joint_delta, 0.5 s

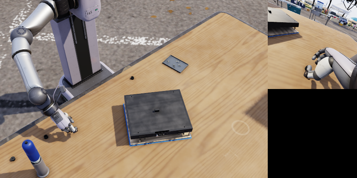R joints 93 70 69 58 -46 -42 -8, 574 -439 793, 8 46 -89, 97 -23 -4, 13, tips 14 22 90, 14 58 91, 6 36 61, -9 34 55. Torso joints 648. Base. Camera 1203 -682 1788, -47 43 -77, 66 75 1

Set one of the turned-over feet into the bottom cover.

R582466449492348449453503t500498501i500502501m500500501r501500501
